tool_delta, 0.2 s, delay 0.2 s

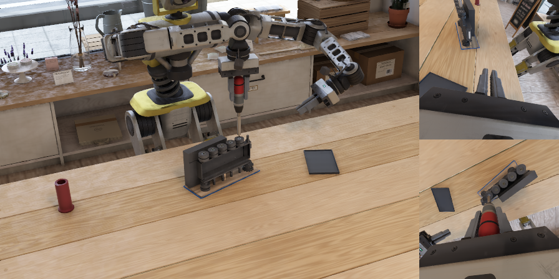R 60 715 1594, 0 100 1, -98 0 -20, 31. L 276 858 1780, -83 52 -18, -21 0 98, 7. Base. Camera 1752, -2 47 88, 100 4 0

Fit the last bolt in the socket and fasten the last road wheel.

R500501508500500500490 L500500501500499500501 B500500500
